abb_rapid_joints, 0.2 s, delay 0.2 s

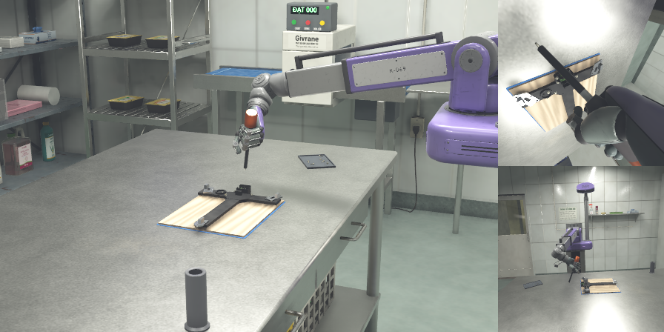R joints 12 78 169 51 -93 138, 704 49 152, 53 80 -29, -73 26 -63, 0, tips 36 65 102, 19 31 73, 6 29 74, -8 25 71, -20 27 71. Torso joints 684. Base. Camera -70 1789 652, 37 -89 -28, -92 -38 -1
MoveAbsJ [12.0,78.1,168.8,50.7,-92.8,137.8], vmax, fine, tool0;
g_MoveTo 0.0;
Set_thumb [35.9,65.1,101.8];
Set_index [19.2,31.3,73.5];
Set_middle [5.8,29.1,73.9];
Set_ring [-8.2,25.3,70.7];
Set_little [-20.0,27.0,71.1];
Set_torso [684.4];
Set_base [0.0,0.0,0.0];

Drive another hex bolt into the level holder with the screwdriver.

MoveAbsJ [5.5,78.0,189.7,59.9,-86.3,151.2], vmax, fine, tool0;
Set_thumb [34.0,67.9,100.5];
Set_index [19.8,29.5,68.4];
Set_middle [5.8,28.1,72.0];
Set_ring [-9.1,27.3,52.8];
Set_little [-17.2,26.0,47.2];
